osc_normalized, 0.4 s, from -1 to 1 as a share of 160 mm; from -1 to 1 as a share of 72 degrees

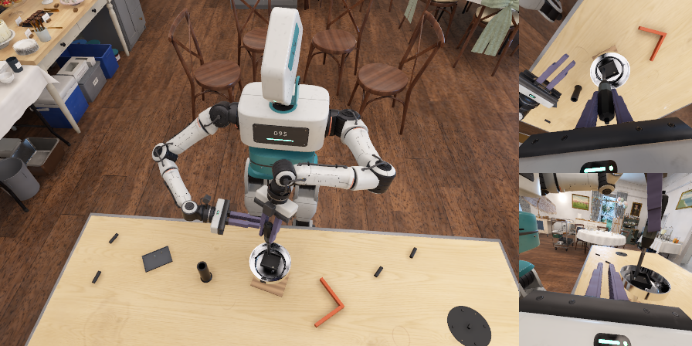R 393 -55 973, -1 99 -12, 100 1 0, 14. L 495 -1 1078, 27 -15 -95, 50 87 0, 30. Base. Camera 1000 79 2026, -62 -12 -77, -15 99 -3

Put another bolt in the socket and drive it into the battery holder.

[0.000, 0.000, 0.000, 0.000, 0.000, 0.000, 0.78, -0.002, 0.002, -0.040, 0.000, 0.000, 0.000, 1.00, 0.000, 0.000, 0.000]
